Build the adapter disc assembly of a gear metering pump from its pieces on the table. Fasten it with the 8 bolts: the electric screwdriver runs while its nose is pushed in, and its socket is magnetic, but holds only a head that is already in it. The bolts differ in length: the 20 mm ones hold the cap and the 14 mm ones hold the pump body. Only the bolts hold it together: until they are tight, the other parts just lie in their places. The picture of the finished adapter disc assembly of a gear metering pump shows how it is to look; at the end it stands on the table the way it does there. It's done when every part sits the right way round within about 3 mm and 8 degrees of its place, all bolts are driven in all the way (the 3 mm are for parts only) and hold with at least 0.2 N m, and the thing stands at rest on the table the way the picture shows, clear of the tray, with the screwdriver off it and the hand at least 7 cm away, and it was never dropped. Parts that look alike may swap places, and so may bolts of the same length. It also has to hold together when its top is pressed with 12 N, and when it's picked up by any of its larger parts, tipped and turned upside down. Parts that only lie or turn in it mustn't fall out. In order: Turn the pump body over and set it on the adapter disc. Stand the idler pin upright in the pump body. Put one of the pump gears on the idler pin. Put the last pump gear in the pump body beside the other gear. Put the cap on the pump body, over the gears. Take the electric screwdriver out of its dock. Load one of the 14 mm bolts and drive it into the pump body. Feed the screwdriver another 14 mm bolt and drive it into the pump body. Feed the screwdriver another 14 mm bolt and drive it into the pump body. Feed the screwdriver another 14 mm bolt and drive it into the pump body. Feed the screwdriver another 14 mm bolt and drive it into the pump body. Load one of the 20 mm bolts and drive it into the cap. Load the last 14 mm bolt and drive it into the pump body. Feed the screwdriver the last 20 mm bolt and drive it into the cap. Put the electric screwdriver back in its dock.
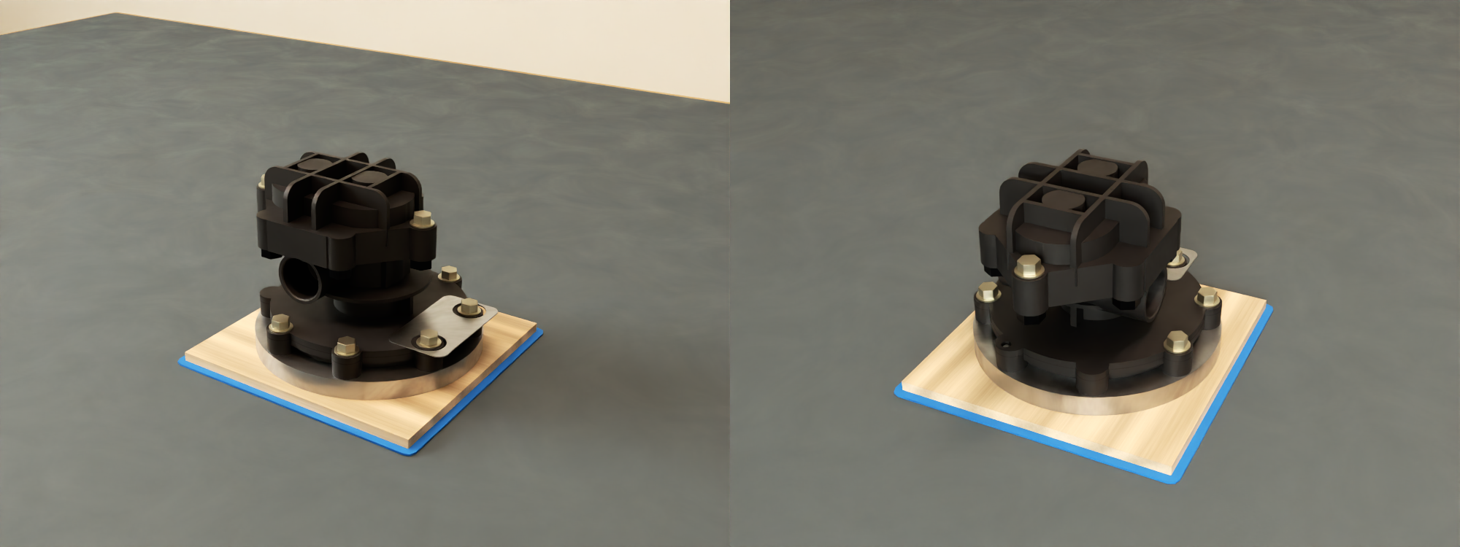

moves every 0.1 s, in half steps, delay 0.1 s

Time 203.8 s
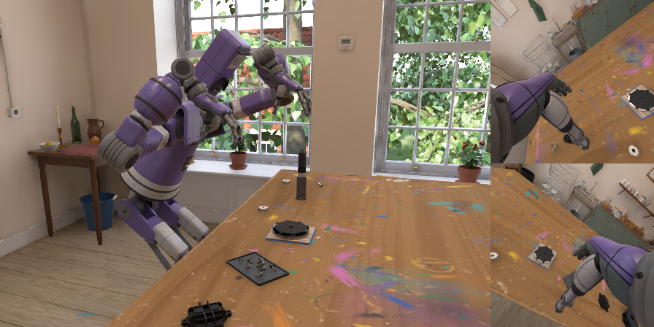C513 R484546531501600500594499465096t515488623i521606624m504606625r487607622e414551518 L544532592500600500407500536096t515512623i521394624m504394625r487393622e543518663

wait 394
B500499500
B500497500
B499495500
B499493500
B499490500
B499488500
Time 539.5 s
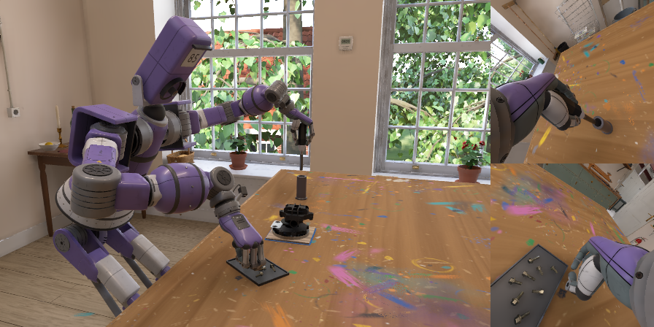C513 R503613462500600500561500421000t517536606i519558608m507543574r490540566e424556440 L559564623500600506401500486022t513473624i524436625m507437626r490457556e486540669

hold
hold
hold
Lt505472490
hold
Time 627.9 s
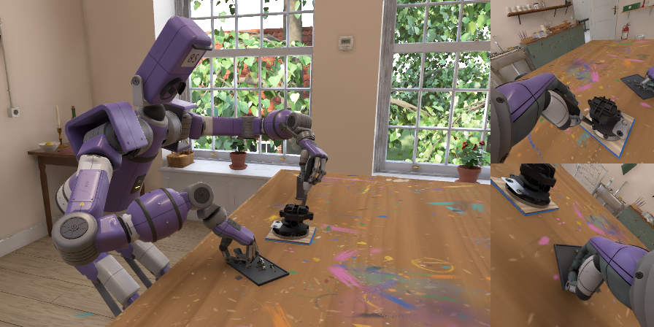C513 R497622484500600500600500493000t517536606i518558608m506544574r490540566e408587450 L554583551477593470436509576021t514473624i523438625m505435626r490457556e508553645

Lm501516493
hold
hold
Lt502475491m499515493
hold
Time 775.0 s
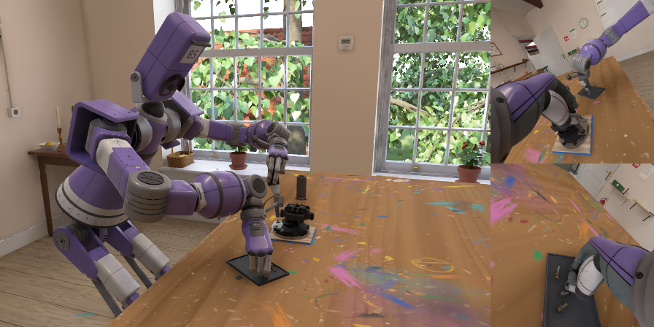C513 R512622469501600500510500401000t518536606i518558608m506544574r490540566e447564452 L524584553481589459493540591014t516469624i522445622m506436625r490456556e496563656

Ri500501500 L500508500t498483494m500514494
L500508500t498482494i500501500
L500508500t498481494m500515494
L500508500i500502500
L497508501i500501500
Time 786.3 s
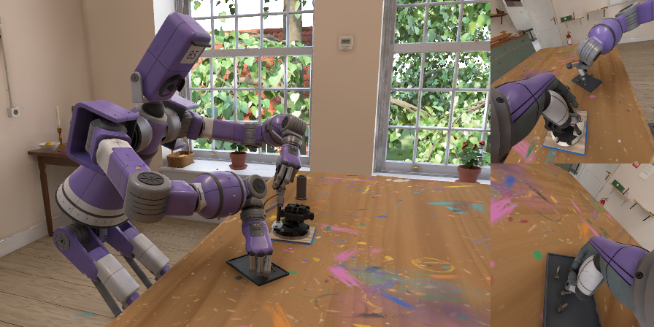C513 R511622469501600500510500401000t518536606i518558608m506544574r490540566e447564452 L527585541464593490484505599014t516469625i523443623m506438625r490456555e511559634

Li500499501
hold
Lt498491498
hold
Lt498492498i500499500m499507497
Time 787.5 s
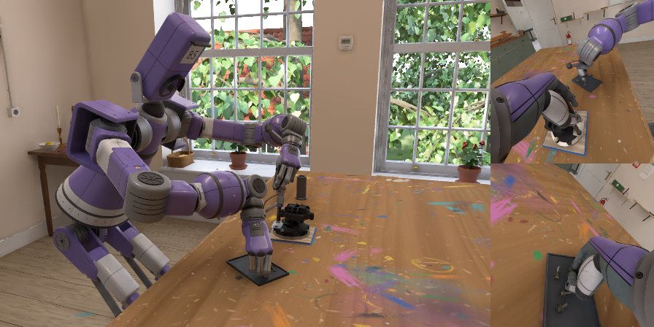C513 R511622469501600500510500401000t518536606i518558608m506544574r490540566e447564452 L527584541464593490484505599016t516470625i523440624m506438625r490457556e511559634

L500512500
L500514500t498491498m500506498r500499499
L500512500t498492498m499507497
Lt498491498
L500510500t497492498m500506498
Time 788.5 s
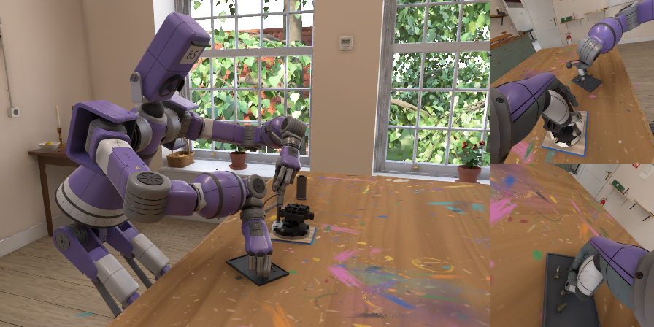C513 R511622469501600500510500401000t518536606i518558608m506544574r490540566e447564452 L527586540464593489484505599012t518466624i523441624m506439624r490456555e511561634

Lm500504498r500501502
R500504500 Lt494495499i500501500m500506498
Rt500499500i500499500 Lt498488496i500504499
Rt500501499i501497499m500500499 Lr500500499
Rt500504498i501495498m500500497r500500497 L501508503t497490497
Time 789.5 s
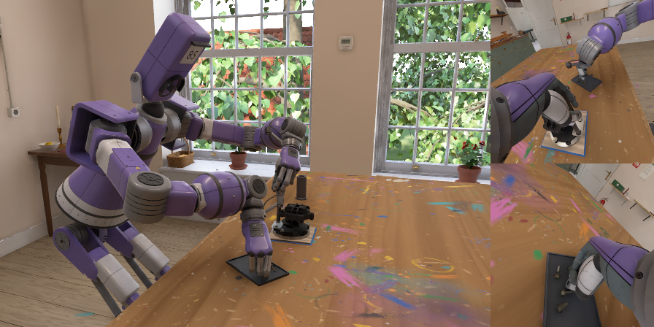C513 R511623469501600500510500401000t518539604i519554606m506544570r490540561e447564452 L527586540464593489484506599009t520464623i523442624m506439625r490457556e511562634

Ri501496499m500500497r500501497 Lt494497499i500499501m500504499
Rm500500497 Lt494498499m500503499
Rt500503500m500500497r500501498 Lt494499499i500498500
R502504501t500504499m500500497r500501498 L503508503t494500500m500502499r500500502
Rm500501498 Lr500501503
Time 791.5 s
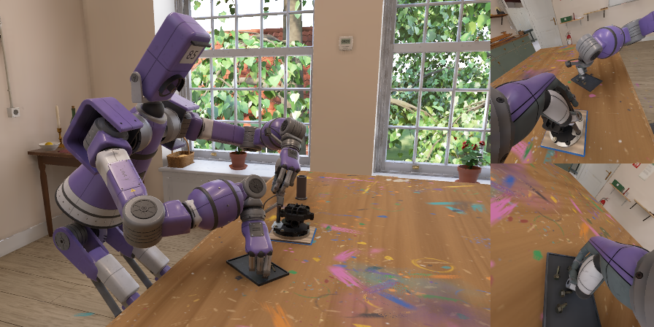C513 R511622469501600500510500401000t518540605i519554607m506545563r490543556e443581458 L527587540465593489484506599013t520466624i523439625m506438626r490460562e510563634

Lt495500500
hold
L502504501r500500501
L500504500
L500504500r500500501
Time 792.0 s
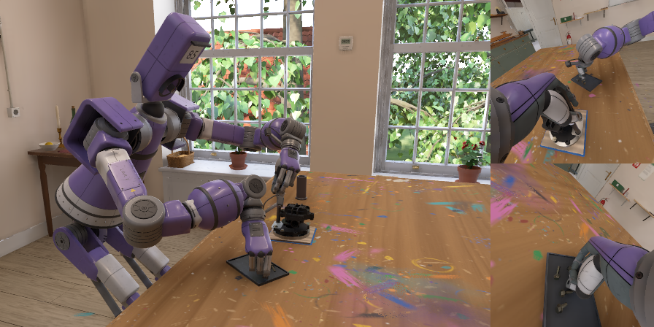C513 R511623469501600500510500401000t518540605i519554607m506545563r490543556e443581458 L527587540464593489484506599014t519467625i523439625m506438626r490460563e510563634

L500504500
hold
hold
Rt501504499
hold
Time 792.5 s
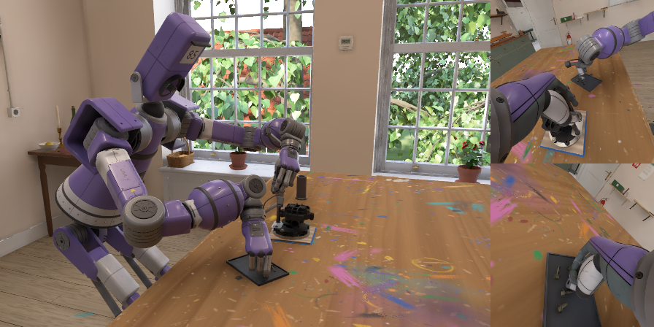C513 R511623469501600500510500401000t518540605i519554607m506545563r490543556e443581458 L526587540465593489484506599014t519467625i523439625m506438626r490460563e510563634

hold
L502502501
hold
L502502501
L502500501
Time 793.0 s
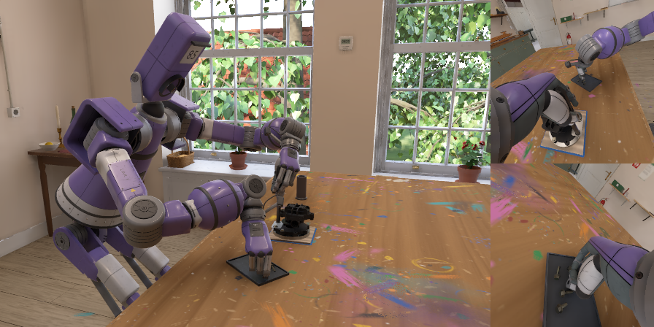C513 R511623469501600500510500401000t518540605i519554607m506545563r490543556e443581458 L526587540464593489484505599014t519467625i523439625m506438626r490460564e511562634

hold
Lm500502499
hold
hold
hold
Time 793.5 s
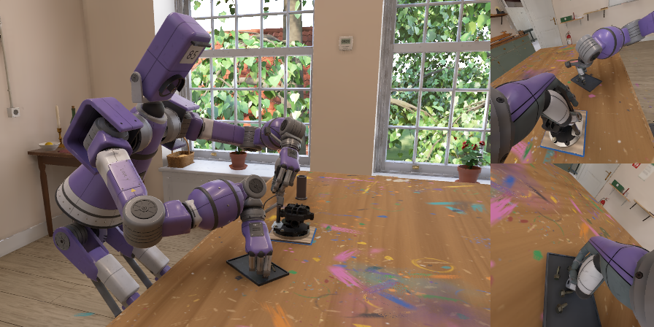C513 R511623469501600500510500401000t518540605i519554607m506545563r490543556e443581458 L526587540464593489484505599014t519467625i523439625m507438626r490459564e511562634

hold
L502500501
hold
L502498501
hold
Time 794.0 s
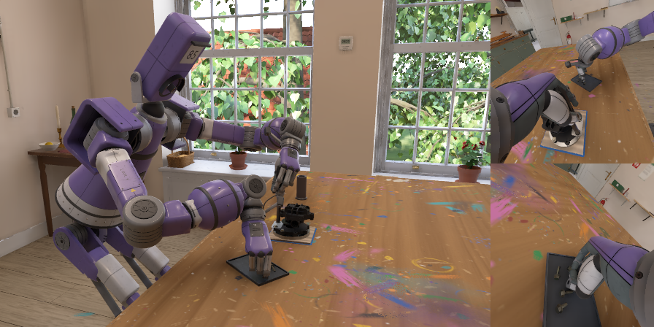C513 R511623469501600500510500401000t518540605i519554607m506545563r490543556e443581458 L526587540464593489484505599014t519467625i523439625m507438626r490459564e511562634

hold
hold
hold
hold
hold
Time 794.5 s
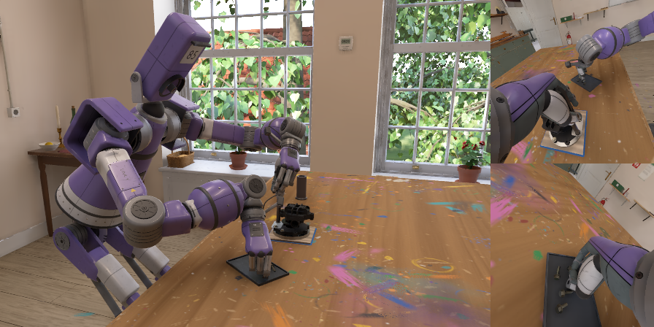C513 R511623469501600500510500401000t518540605i519554607m506545563r490543556e443581458 L526587540464593489484505599014t519467625i523439625m507437626r490459564e511562634

L500496500
L498496499
Ri501494497 L499496497
L498496499
L498496499t497499499
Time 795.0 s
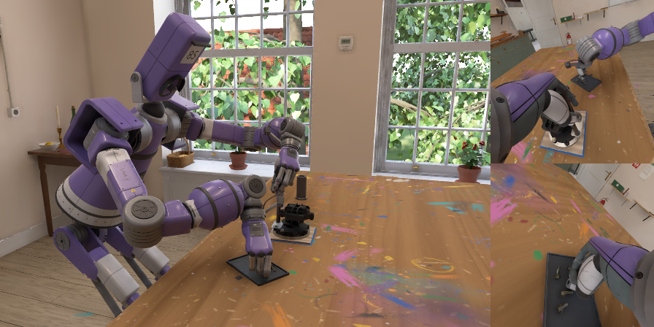C513 R512623469501600500510500401000t518540605i519554607m506545563r490543556e443581458 L526586540464593489484505599015t518468625i523439625m507438626r490459564e511562634

L500496500
hold
hold
hold
Lt499499500m500501500
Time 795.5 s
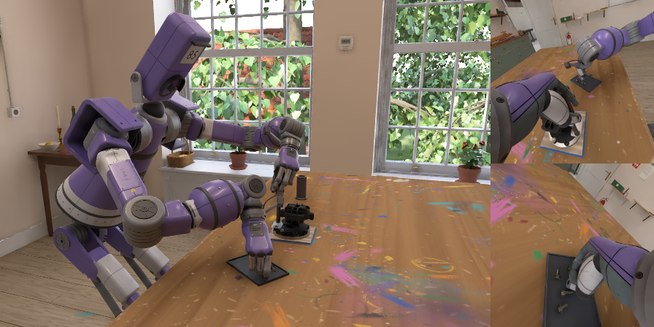C513 R512622469501600500510500401000t518540605i519554607m506545562r490543556e443581458 L526586540464593489484505599016t518469625i523439625m507438625r490459565e511562634

L500496500t500499500m500499500
Lt500501500i500499500
Lt500502500i500498500m500498500
Lt500503500i500497500m500498500
L500500500t500503500i500496500m500497500
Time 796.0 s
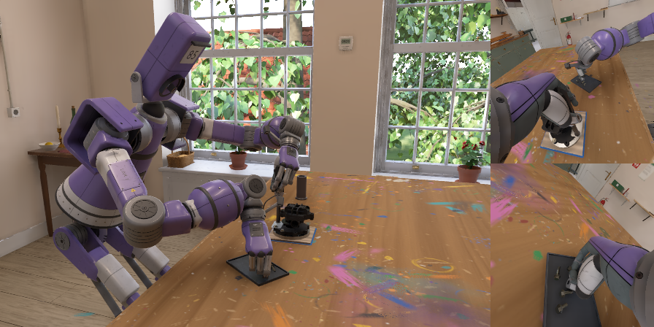C513 R512622469501600500510500401000t518540605i519554607m506545562r490543556e443581458 L526586540465593489484505599019t518470625i523437625m507436626r490459564e511562634

L500498500t498508500i500492500m500492500r500500501
L500492500t498512500i500487500m500487500
L498488499t498515500i500484500m500485500
L500486500r500500501
L500488500
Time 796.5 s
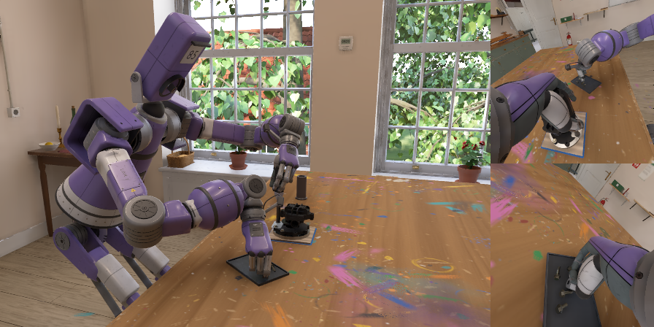C513 R512622469501600500510500401000t518540605i519554607m506545562r490543556e443581458 L525584540465593489484505599049t516485625i523421625m507421626r490460565e511561634

Ri501494496 Lt499502500
hold
hold
hold
hold
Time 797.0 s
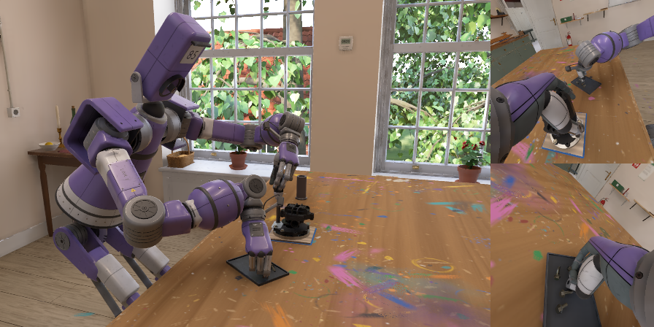C513 R512622469501600500510500401000t518540605i519554607m506545562r490543556e443581458 L526582540465593489484505599056t515488625i523418625m507418626r490460566e511561633

Lt500500499
hold
hold
Rt500503499
hold
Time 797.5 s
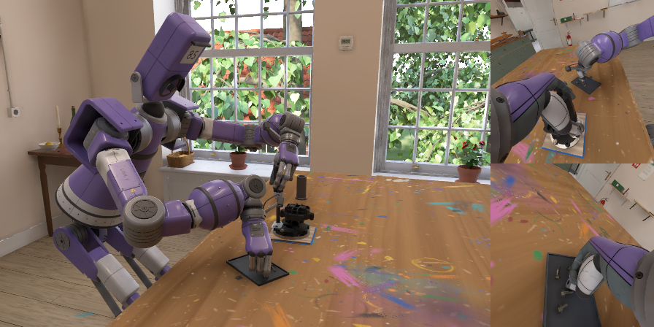C513 R512622469501600500510500401000t518540605i519554607m506545562r490543556e443581458 L526582540465593489484505599056t515488624i523418625m507418626r490460566e511561633

hold
hold
hold
hold
Rt501503500
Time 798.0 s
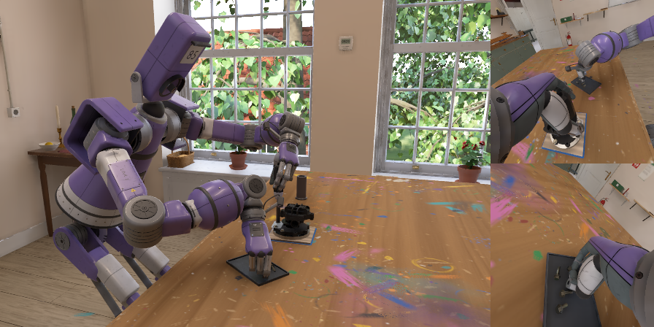C513 R512623469501600500510500401000t518539605i519554607m506545562r490543556e443581458 L526582540465593489484505599056t515488624i523418625m507418626r490460566e511561633

hold
hold
hold
hold
L502500501501500496500
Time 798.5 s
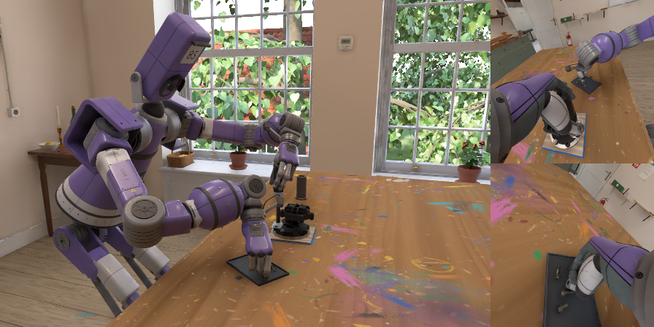C513 R512623469501600500510500401000t518539605i519554607m506545562r490543556e443581458 L526582540465593489484505599056t515488624i523418625m507418626r490460566e511561633

L502500501504500489500
L502500501506500481500
L502500501506500475500
L502500501507500471500
L504500501510500470500
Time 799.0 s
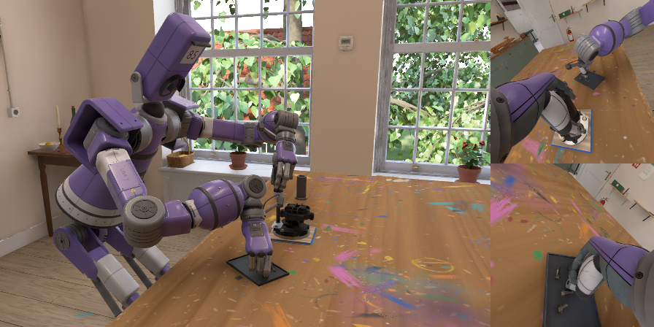C513 R512623469501600500510500401000t518539605i519554607m506545562r490543556e443581458 L527583541480598493484504599056t515488624i523418625m507418626r490460566e511559634

L502500501509500471500
L503500499507500473500
L503502499506502477500
L502506501505502485500
L502508501502500492500
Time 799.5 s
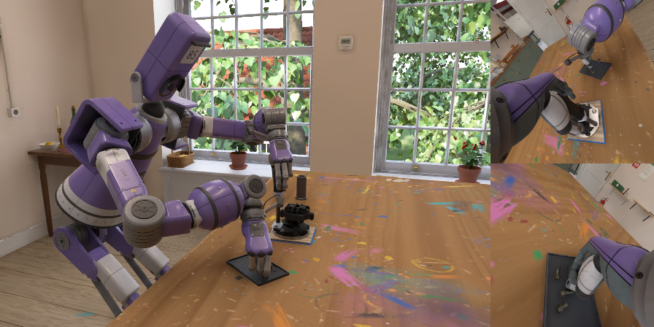C513 R512623469501600500510500401000t518539605i519554607m506545562r490543556e443581458 L528583541505600500485500599056t515488624i523418625m507418626r490460566e512556634

L500510500t500499500m500501499
L500512500i500501500
L500512500t501487499i500506500m500507499r500500499
L500508500t502470494i499515498m499514497r500500497
L500506500t504456486i499523496m499522494
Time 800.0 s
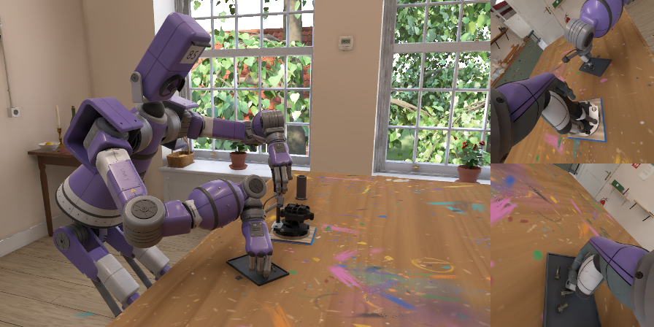C513 R512623469501600500510500401000t518539606i519554607m506545562r490543556e443581458 L528586541506600501485500599045t516482624i523421625m507422625r490460565e511557635

Lt499508501i501499500m500497501r500500501
Lt499511503i501495502m500494503
Rt500504499 L501502498500500500500t500491498i500505499m500503500r500500501
Lt503467489i498518496m500517495r500500497
Lt505455479i497524492m499523491
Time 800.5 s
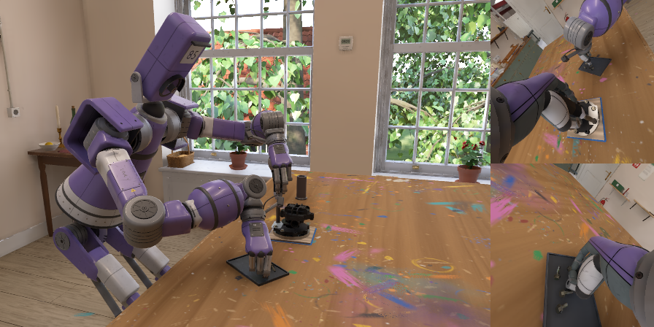C513 R512623469501600500510500401000t518539606i519554607m506545562r490543556e443581458 L528586541507600501485499599027t515473623i523431625m506430624r490460565e511558635

R500500500 Lt505461481i498519494m499516494r500500497
Lt506460480i498521493m499517493r500500497
hold
Lr500499497
Lt505460479r500499497
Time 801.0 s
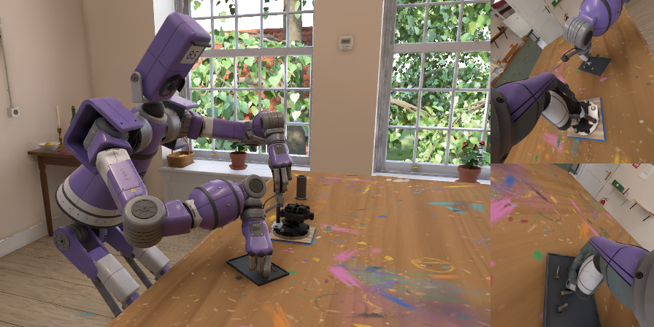C513 R511622469501600500510500401000t518539606i519554607m506545562r490543556e443581458 L528586541506600502485499599021t515470623i524433625m505435623r490459560e511557635

hold
L501498498r500499498
Lr500499498
L501500496
Lr500499499
